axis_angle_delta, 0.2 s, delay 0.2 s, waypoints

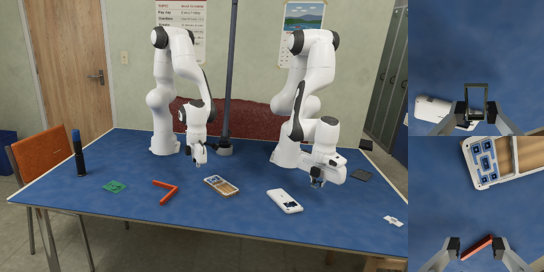R 382 -94 113, 0 0 -100, 88 48 0, 40. L 403 445 86, 0 1 -100, 64 77 1, 25. Camera 1489 128 681, -92 -16 -36, -18 98 2

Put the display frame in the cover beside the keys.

right position: 4.7 -13.0 0.0; rotation: 0.00 0.00 -1.00 16.6
left position: -0.6 -14.0 -0.1; rotation: -0.30 -0.16 0.94 0.8; gripper: 1.9
